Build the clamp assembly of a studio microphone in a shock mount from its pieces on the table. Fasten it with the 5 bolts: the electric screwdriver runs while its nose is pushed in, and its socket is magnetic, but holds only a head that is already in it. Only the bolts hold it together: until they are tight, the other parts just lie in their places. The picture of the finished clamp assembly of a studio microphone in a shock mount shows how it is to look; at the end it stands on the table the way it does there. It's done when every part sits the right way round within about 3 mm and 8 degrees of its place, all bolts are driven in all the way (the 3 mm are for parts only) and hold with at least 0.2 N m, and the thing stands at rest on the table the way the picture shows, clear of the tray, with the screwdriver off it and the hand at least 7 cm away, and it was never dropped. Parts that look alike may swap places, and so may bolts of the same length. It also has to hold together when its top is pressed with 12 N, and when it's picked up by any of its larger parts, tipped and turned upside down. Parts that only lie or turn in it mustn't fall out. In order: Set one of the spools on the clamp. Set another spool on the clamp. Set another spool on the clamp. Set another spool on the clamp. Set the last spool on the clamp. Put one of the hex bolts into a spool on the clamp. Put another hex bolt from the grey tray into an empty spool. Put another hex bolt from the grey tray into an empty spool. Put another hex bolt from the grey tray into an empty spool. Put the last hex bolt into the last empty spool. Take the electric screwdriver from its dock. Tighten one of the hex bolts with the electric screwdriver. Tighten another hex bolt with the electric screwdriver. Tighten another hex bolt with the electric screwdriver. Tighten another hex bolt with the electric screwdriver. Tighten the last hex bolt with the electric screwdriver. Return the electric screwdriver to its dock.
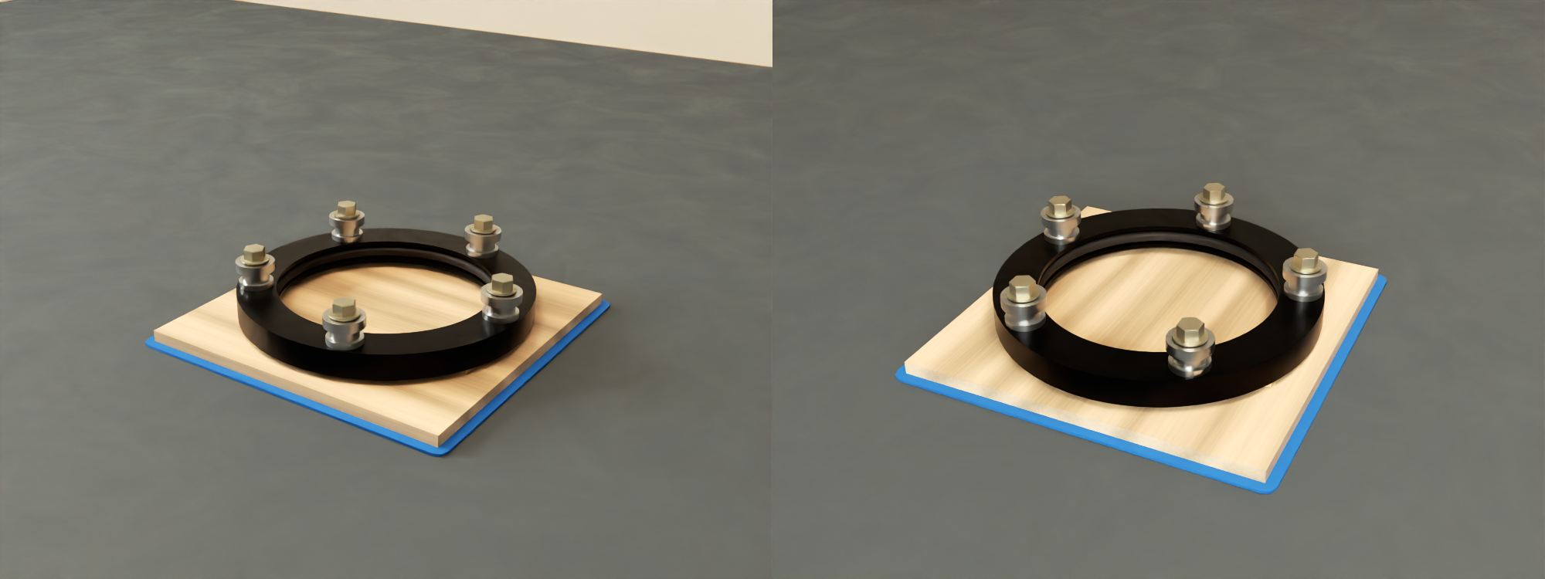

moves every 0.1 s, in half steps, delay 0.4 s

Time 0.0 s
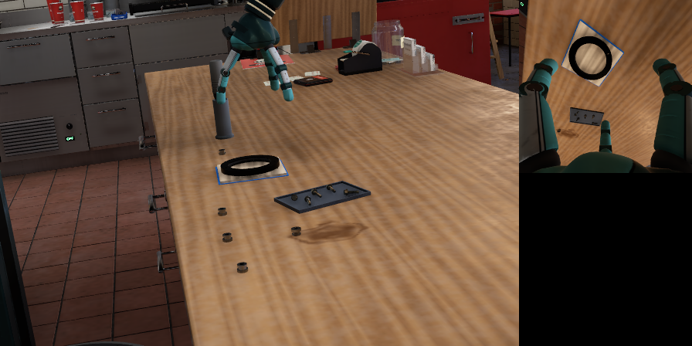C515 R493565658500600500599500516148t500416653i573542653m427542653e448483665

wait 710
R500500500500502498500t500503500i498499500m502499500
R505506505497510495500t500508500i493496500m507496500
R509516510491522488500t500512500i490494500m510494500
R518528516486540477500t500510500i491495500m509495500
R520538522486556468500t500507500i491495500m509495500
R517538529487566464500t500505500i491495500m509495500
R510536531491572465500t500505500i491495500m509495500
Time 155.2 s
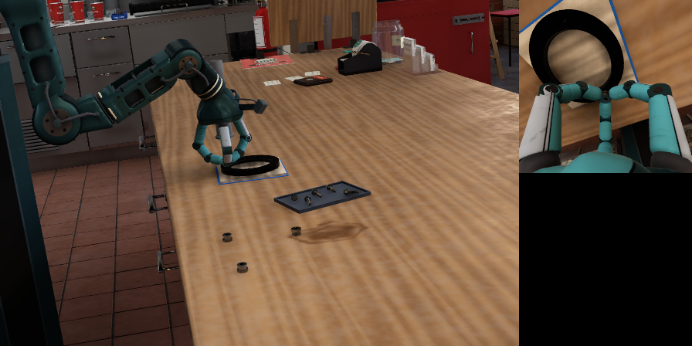C515 R471599648500600500423500436013t500485635i513508636m488507636e396561621

Ri499498498m501498499
Ri499498498m501498499
Ri499498499m501498499
Ri499498499m501498499
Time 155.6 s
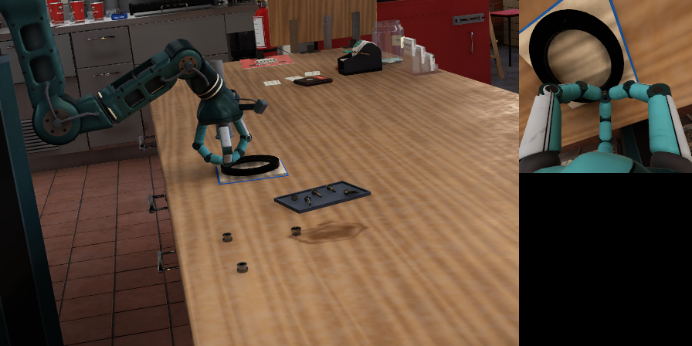C515 R471599648500600500423500436013t500485636i513507636m488507636e396561621

Ri499498499m501498499
Ri499497499m501498499
Ri499497499m501498499
Ri499497499m501498499
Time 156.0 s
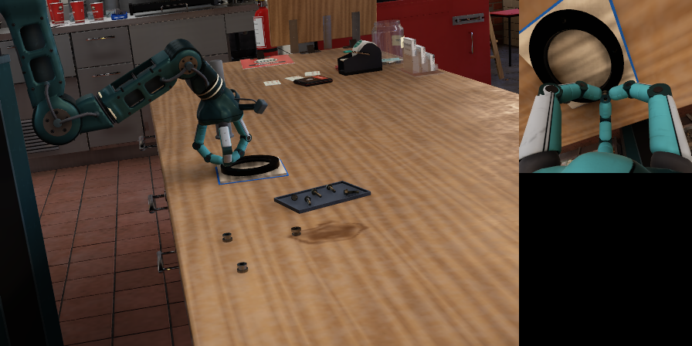C515 R471599648500600500423500436013t500485636i513508636m488507636e396561621

Ri499497499m501498499
Ri499497499m501498499
Ri499497499m501498499
Ri499497499m501498499
Ri499497499m501498499
Ri499497499m501498499
Ri498497499m501498499
Ri498497499m501498499
Ri499497499m501498499
R498502500504500499500i499498498m501498499
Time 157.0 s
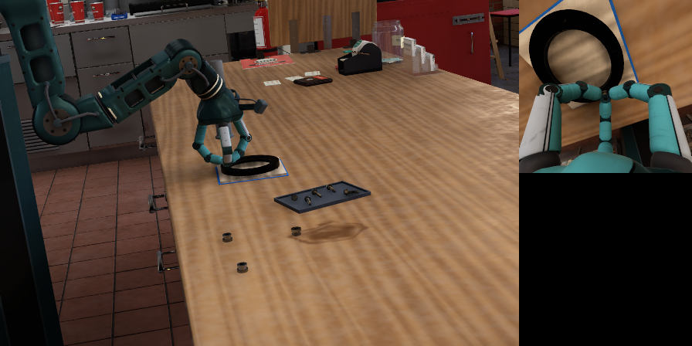C515 R471599648500600500423500436013t500485636i513508636m488507636e396561621

R496506501508500498500i499498498m501498499
R498510500507502496500i499498499m501498499
R500510500i499498499m501498499
R500508498500500500500t500501500i499499500m500499500
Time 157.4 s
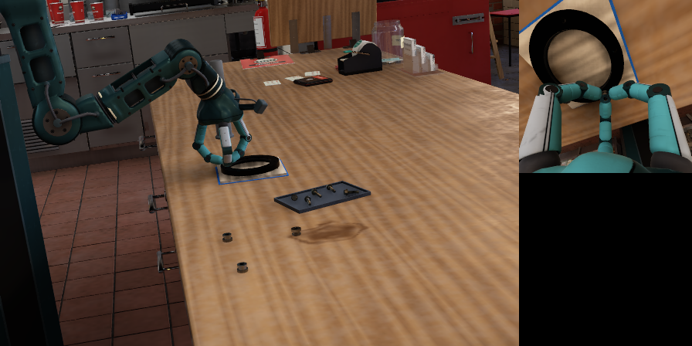C515 R471599648500600500423500436013t500485636i513507636m488507636e396561621

Rt500499500i500500499
Ri501501500m499501500
Rt500498500i502501500m498501500
Rt500498500i502501501m498501500
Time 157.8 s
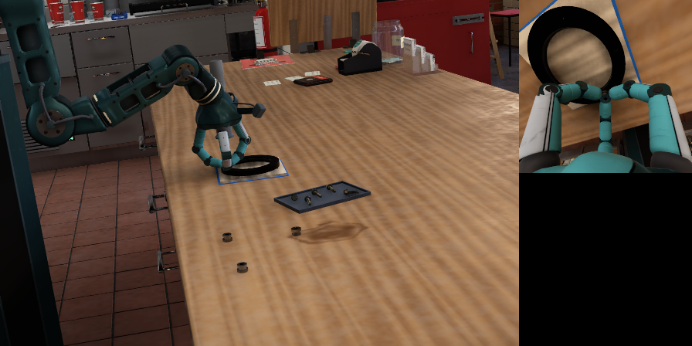C515 R470601648502600504422504437013t500485636i513508636m488507636e393561621

Rt500496500i504502501m497502500
Rt500496500i506503501m496503500
Ri506504501
Ri506503501
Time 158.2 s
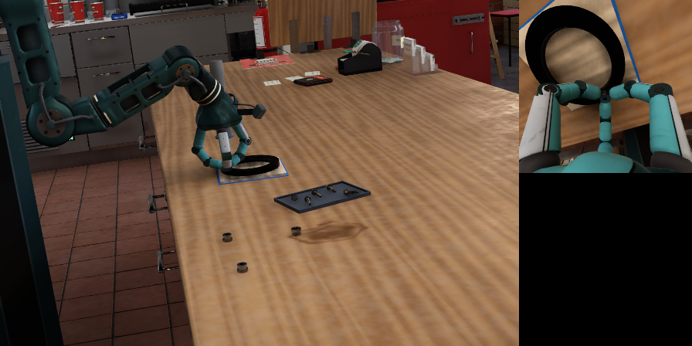C515 R470601648502600504423504437016t500483636i514508635m486508636e393561621

Rt500499500
Ri503502501
hold
Rm499500500
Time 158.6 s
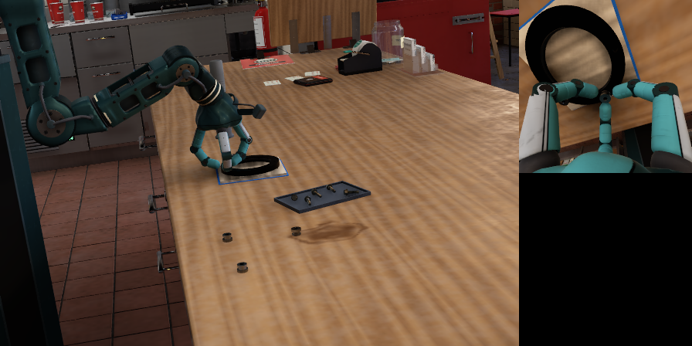C515 R470601648502600504423504437025t500479636i518510636m483510636e393561621

hold
Ri501500501
Ri500500502
hold
hold
hold
Ri500500501
hold
hold
hold
Ri500500501
Ri499500501
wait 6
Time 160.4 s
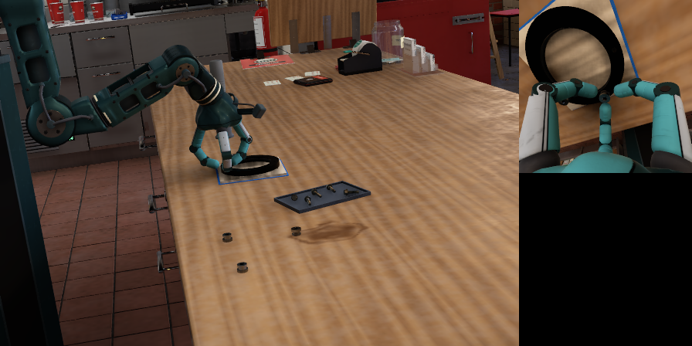C515 R470601648502600504423504437027t500478636i519511637m481511636e393561621

hold
hold
hold
Ri499499500
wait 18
R500496502
R500486502
R501476487
R503470460504500499500
R502472434506500501500
R503480411507502502500
R504486400507502502500
R506488398507502502500
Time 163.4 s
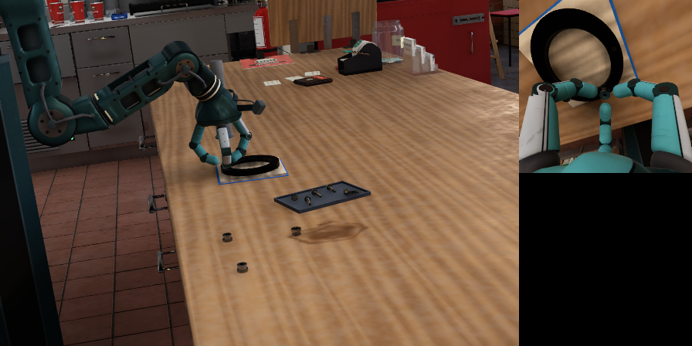C515 R470598647502600504423504437027t500478636i519511637m481511636e394561621

R506490398507502502500
R504494398507502502500
R504496400505502503500
R504498398505502503500
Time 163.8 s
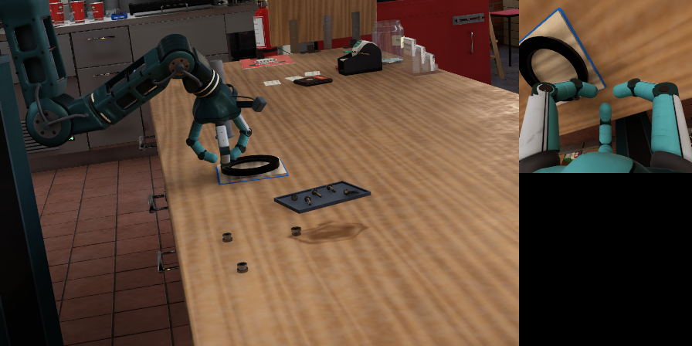C515 R471593629501600510422507438027t500478636i519511637m481511636e395561619

R504502398506502501500
R504504400506502501500
R504506400507502502500
R504510398505502503500
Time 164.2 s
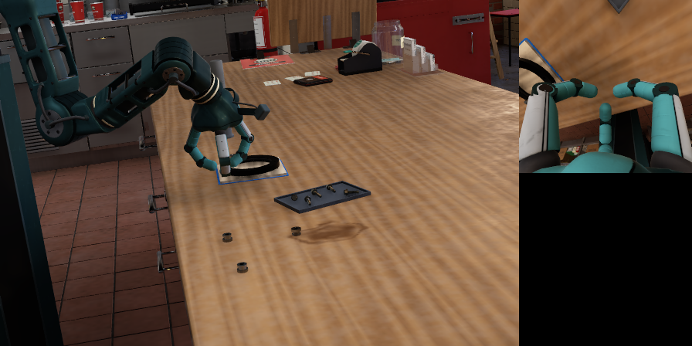C515 R472592606500599515421509440027t500478636i519511637m481511636e403560614

R504512398505502503500
R503510403507502502500
R504510406506502501500
R501512413504502501500
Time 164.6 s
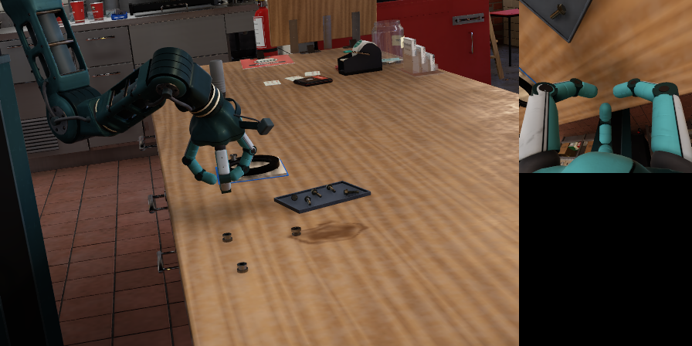C515 R473592584499598521420512441027t500478636i519511637m481511636e411556602

R500514432502502501500
R499518463
R499518486
hold
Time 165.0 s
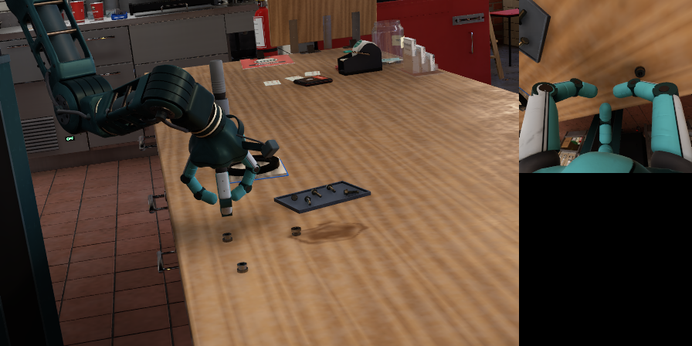C515 R474595565498597526419514443027t500478636i519511637m481511636e418549587

R500502502500500500500
hold
R502500500
hold
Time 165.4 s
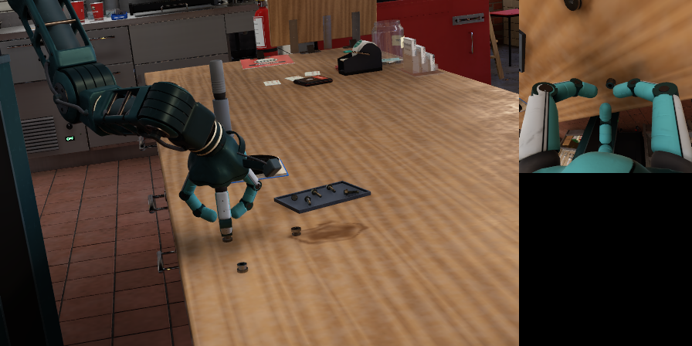C515 R474599552498596528418514444027t500478636i519511637m481511636e421544579

hold
hold
hold
hold
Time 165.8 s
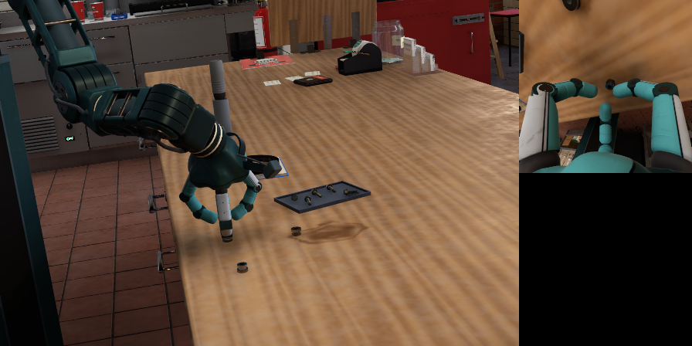C515 R474599552498596528418515444027t500478636i519511637m481511636e421544579

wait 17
R500506500
R500514500
R500520500
R500522500
R500518500
R500512500t500503500i497498500m503498500
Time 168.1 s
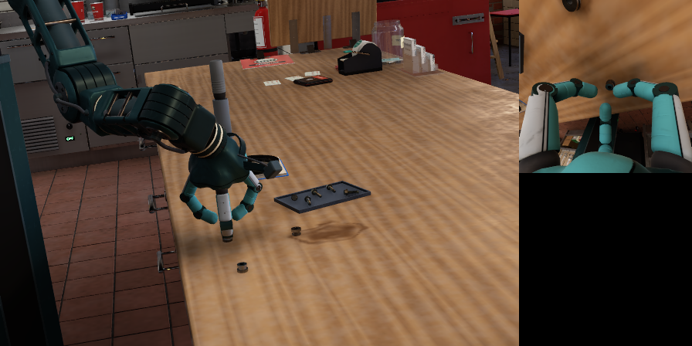C515 R474599552498596528418515444027t500478636i519511637m481511636e421544579

R500506500t500505500i495497500m504498500
R500506500m504498500
Rt500504500i496497500m504498500
Rt500504500i496498500m504498500
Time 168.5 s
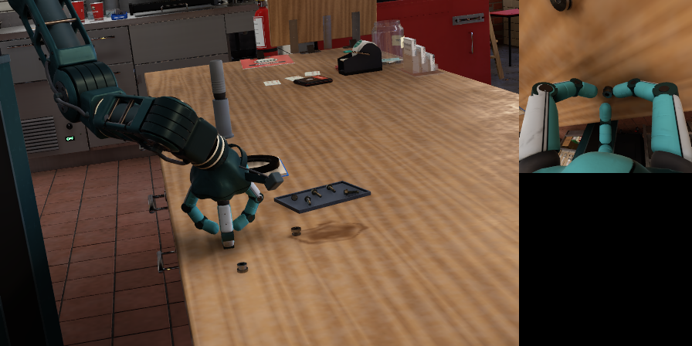C515 R474604552498596528418515444027t500478636i519511637m481511636e421543579

Rt500504500i496498500m504498500
Rt500504500i496498500m504498500
Rt500504500i498499500m501500500
Rt500500499i498499498m502499498
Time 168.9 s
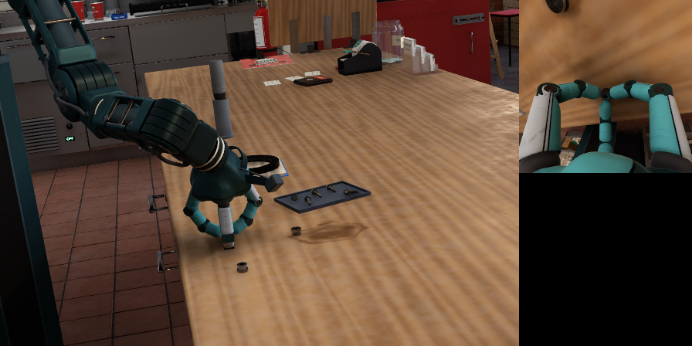C515 R474604552498596528418514444017t500483636i514508636m485508636e422543578

hold
Rt500500499
R499504502i499499499
hold
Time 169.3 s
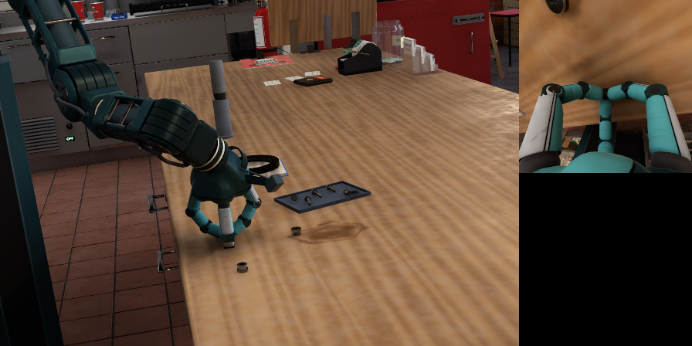C515 R474604552498596528418514444010t500487637i511506637m488507637e422543578

Ri499499500
R499502502494500501500
R499500506475500498500
R500496510456500496500
R499494513448500496500
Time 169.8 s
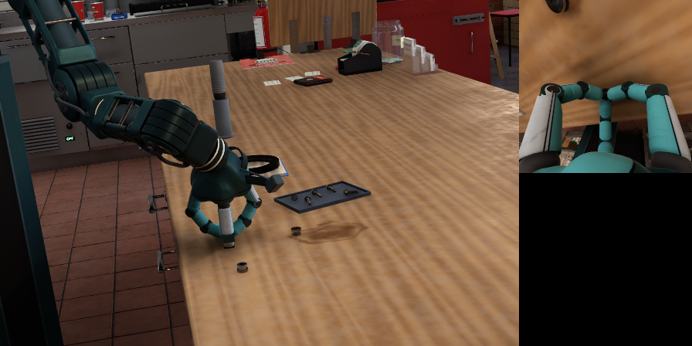C515 R474604552498596528418515444010t500486636i511506635m488507636e422543578

R499498513446500497500i498499499m501499500
R499500511445500495500
R499502511445500495500
R499504511446500497500m502499499
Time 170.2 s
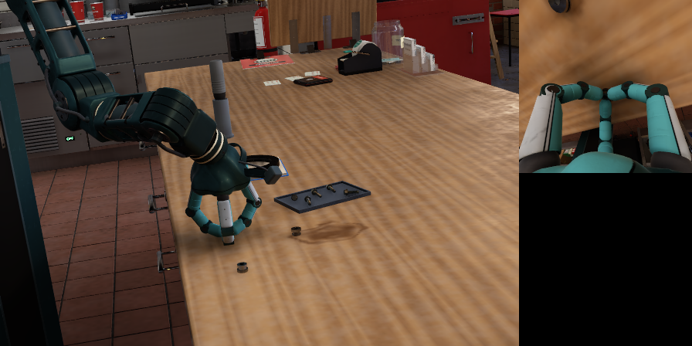C515 R474604552499599510419505442010t500486636i511506636m489507636e418549587

R499506511452500495500
R499508511470500497500
R497510511
R497512511
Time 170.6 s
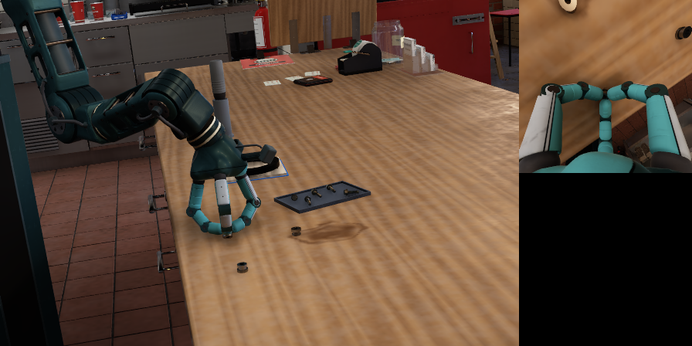C515 R474603553503595469418485445009t500487636i511506636m489506636e409557604

R497514513
R498512515t500498500i499500500m498501500
R498512515t500494501i504502501m494504501
R498510509t500492501i508505503m492505502
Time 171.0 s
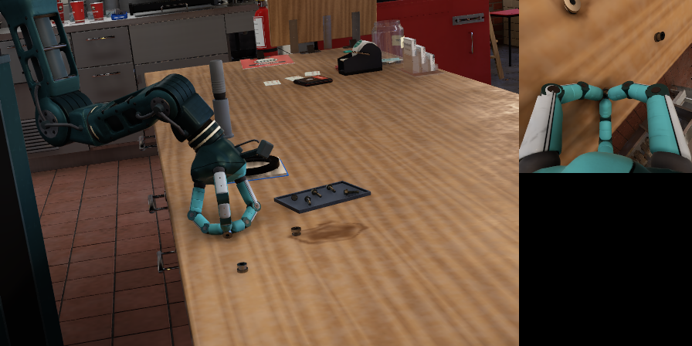C515 R474603555505585448418474450009t500487636i512507636m489506636e402559612

R498506507i507504502m493504501
R498504507t500495501i506503502m493504502
R499500506502500501500t500496501i502501501m494504502
R499498504509500502500m495503502
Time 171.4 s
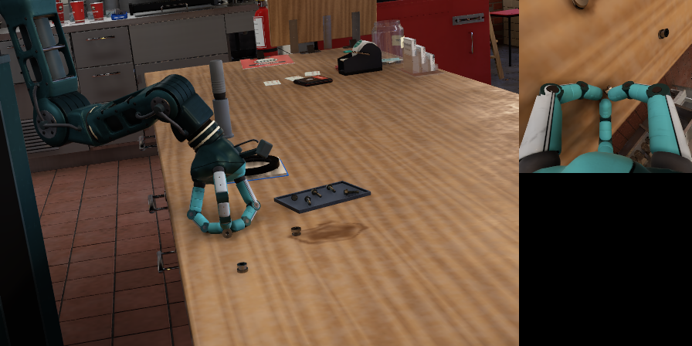C515 R474604557505585448418474450013t500485636i513507635m488507636e401560613

R500494498519500502500m496502501
R502490491535500502500i499500499m499500500
R503488489548500503500t500501500m501499500
R502486485552500504500
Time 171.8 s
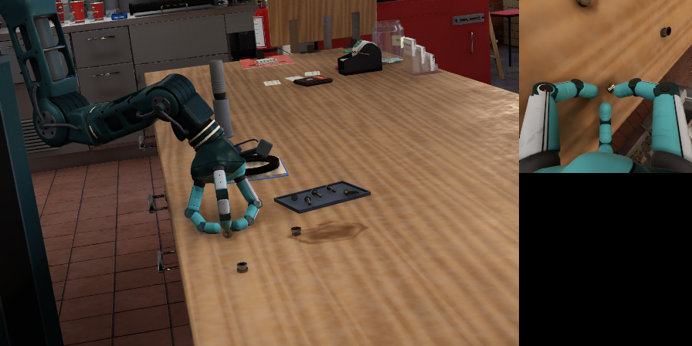C515 R474604558505586449418474449027t500479636i520511637m482511636e401560613

R501488485548500505500m502499499
R500490490536500504500
R501494494523500503500
R500498498511500501500
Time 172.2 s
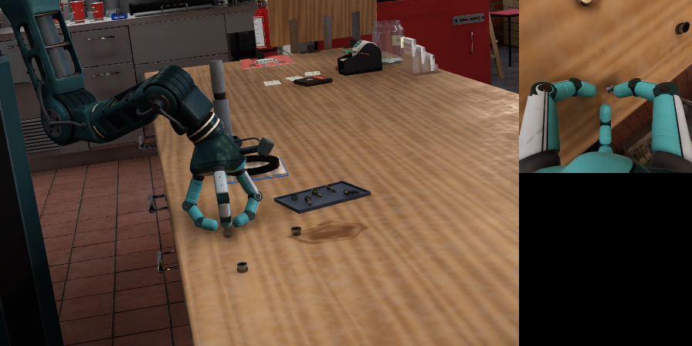C515 R474602558504594466418483445030t500477637i519511637m479512637e407558606

hold
hold
hold
hold
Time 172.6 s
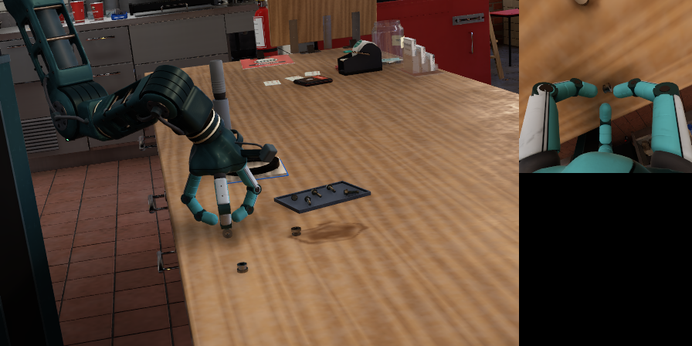C515 R474600556501600499419500442028t500478637i519511636m481511636e414553594

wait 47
R500506500
R500514502
R500520502
R499520502
R499514504
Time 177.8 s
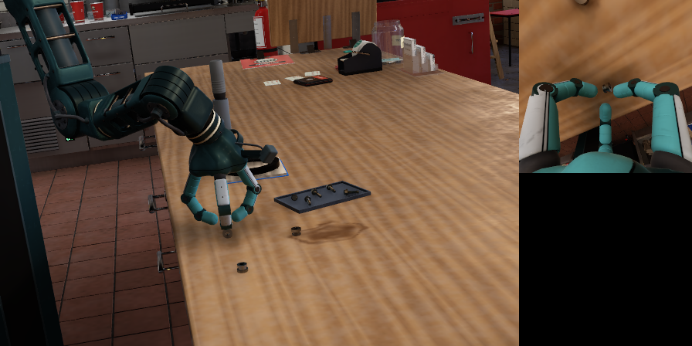C515 R474600557500600500419500442027t500478637i519511636m481511636e415553594

R500508508
R500500510
R499492513
R499490515
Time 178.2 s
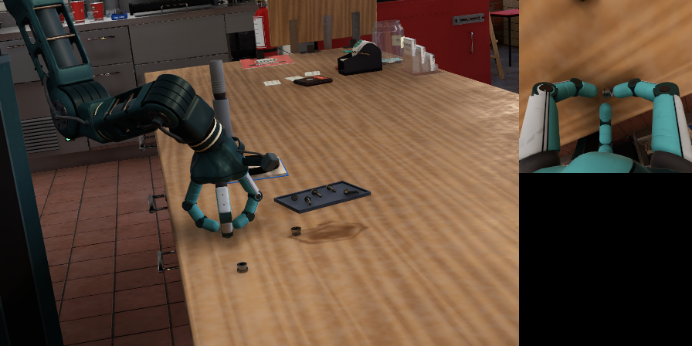C515 R474604557500600500419500442027t500478637i519511636m481511636e414553595

R500490516
R500494516
R500498518
R500496510
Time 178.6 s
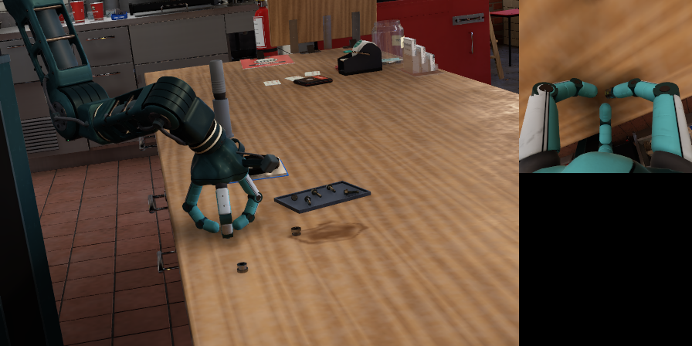C515 R474604559500600499419500442027t500478637i519511636m481511636e413554596

R501492496
R502492483
R503496477
R502500481
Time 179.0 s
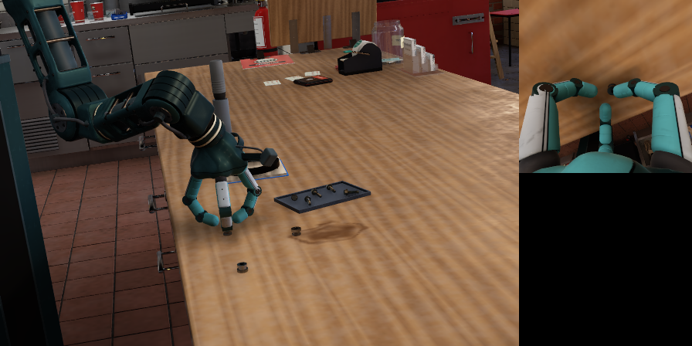C515 R474603563500600499419500442027t500478637i519511636m481511636e412555598

R500500492
hold
hold
hold
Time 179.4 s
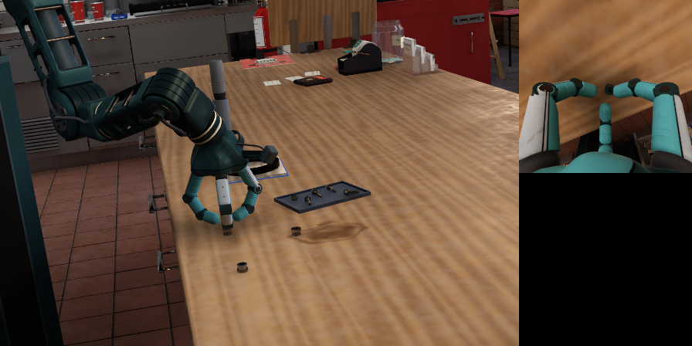C515 R474602560500600499419500442027t500478637i519511636m481511636e414554596

hold
hold
hold
hold
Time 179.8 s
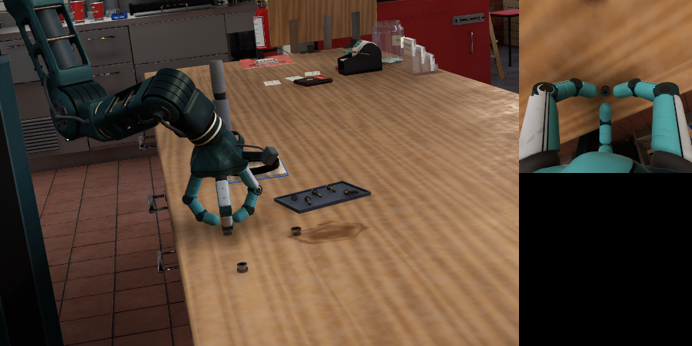C515 R474602559500600500419500442027t500478637i519511636m481511636e414554596

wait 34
R500502500
R500508500
R500514500
R500516500
R500516500
R500512500
R500506500
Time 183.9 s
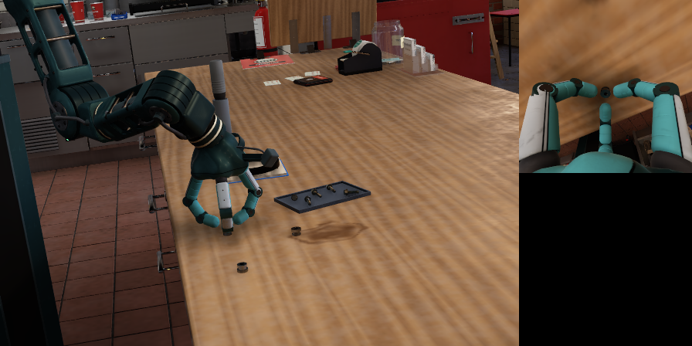C515 R474603559500600500419500442027t500478637i519511636m481511636e414554596

hold
Rt500501500i499499500m501499500
Rt500505500i496498500m504498500
hold
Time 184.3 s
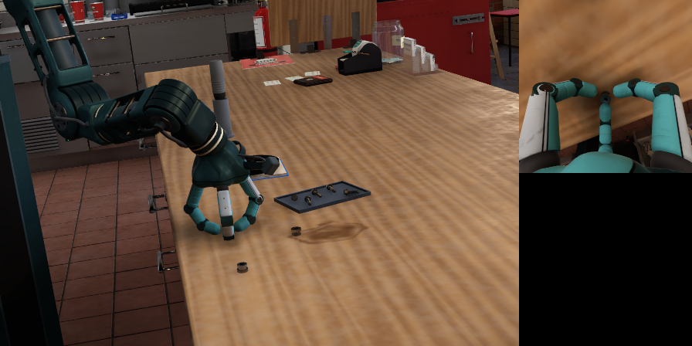C515 R474606559500600500419500442027t500478637i519511636m481511636e414554596

Rt500504500i496498500m504498500
Rt500504500i496498500m504498500
Ri496498500m504498500
Rt500504500i496498500m504498500
Rt500500499i499500499m501500499
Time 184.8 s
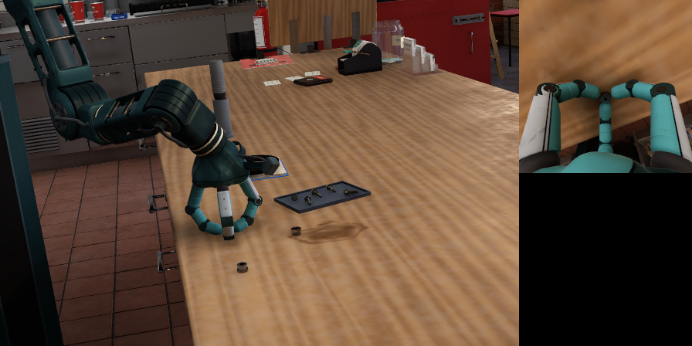C515 R474606559500600500419500442021t500482636i516509636m484509636e414554596

Rt500501499i497498498m503498498
Rt500501498
Rm502499498
Ri498499498
hold
Rm502499499
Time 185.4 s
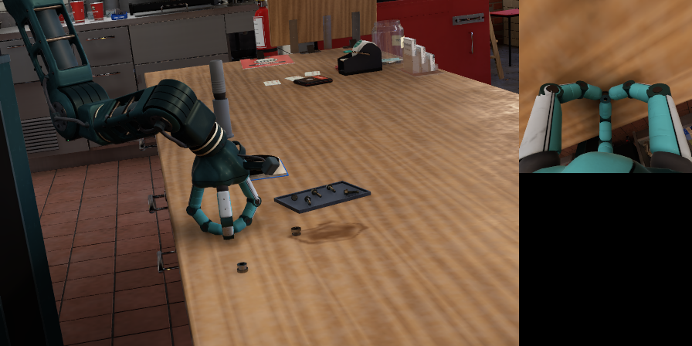C515 R474606559500600500419500442013t500485636i513507636m487508636e414554596

hold
Rt500501500
hold
hold
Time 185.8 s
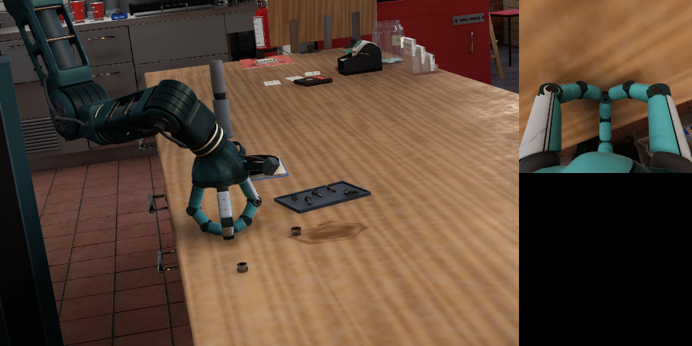C515 R474606559500600500419500442013t500485636i512507636m487507635e414554596

hold
hold
Rt500501499i498499499
hold
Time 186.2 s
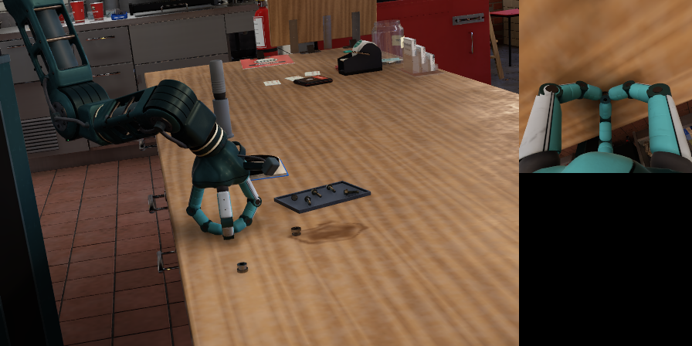C515 R474606559500600500419500442013t500485636i512507636m487507636e414554596

hold
hold
Rm502498499
hold
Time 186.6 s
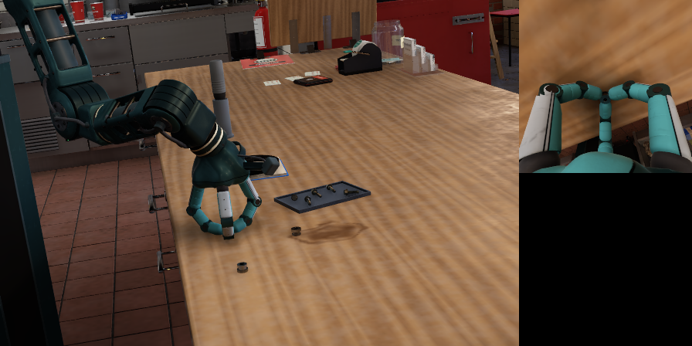C515 R474606559500600500419500442013t500485636i512507636m487508636e414554596

hold
hold
Rm502498499
hold
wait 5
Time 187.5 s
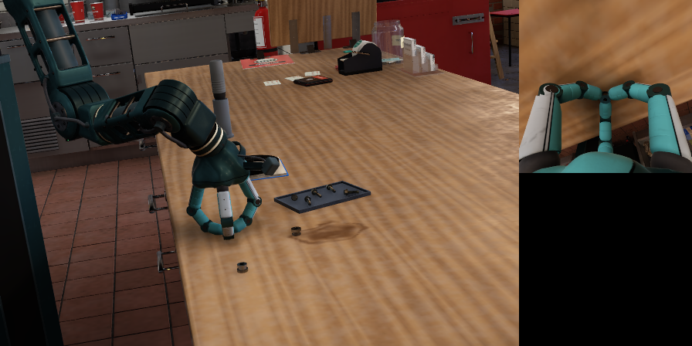C515 R474606559500600500419500442013t500485636i513507636m487507636e414554596

hold
Rm502498498
Rm502498498
R500490500
R500476502m501498499
R501454512m501498499
R502436526i499498499m501498499
R507446554i499498499m502498499
R510468584i499498499m502498499
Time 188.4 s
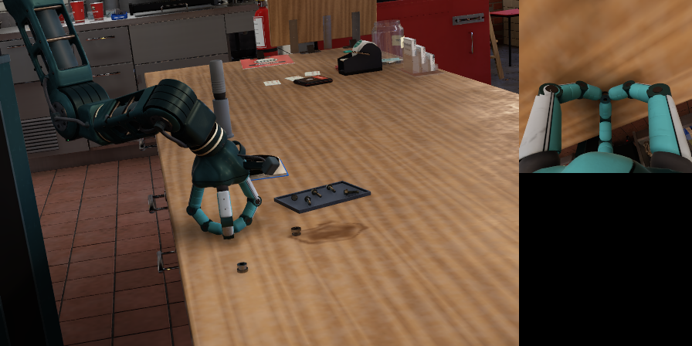C515 R474605559500600499419500442013t500485636i513507636m487507635e414554596

R512482600i499498499m502498499
R513486604i499498499m501498499
R513490604i499498499m501498498
R513494604i499498499m501498498
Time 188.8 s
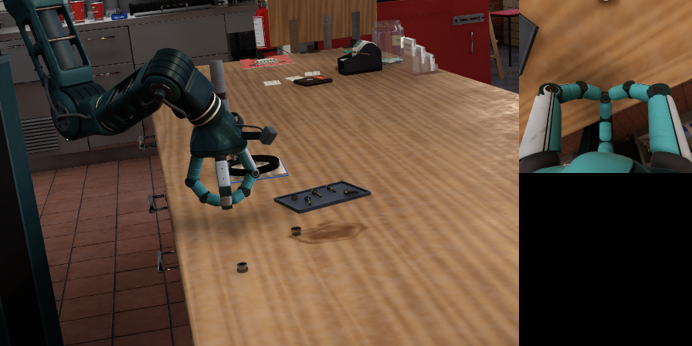C515 R475594565501600499419500442013t500485636i513507636m487507636e414555599

R515498603i499498499m501498499
R517500603i499498499m501498499
R515504603i499498499m501498499
R516508605i499498499m501498499
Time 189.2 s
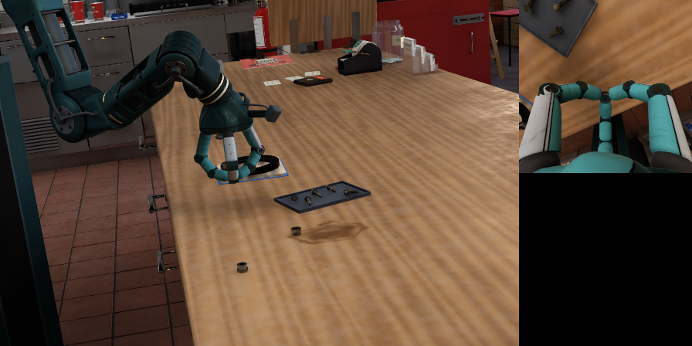C515 R477590588500600499419500442013t500485636i513507636m487507636e410558609

R515510603502500500500i499498499m501498499
R513512602i499498499m501498499
R512518590i499498499m501498499
R510524576i499498499m501498499
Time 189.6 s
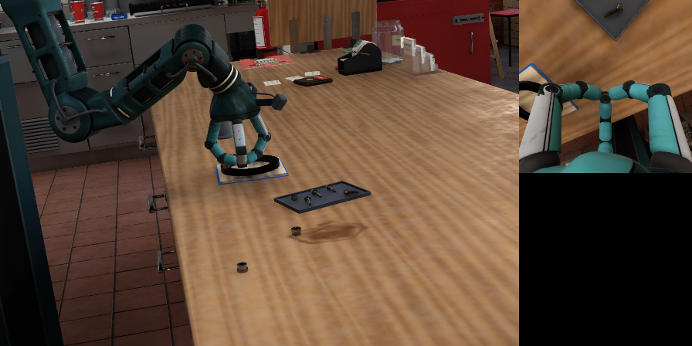C515 R481591611500600499419500442013t500485636i513507636m487507635e407559616

R506528548i499498499m501498499
R502528518i499498499m501498499
R499518502i499498499m501498499
R500506498i499498499m501498499
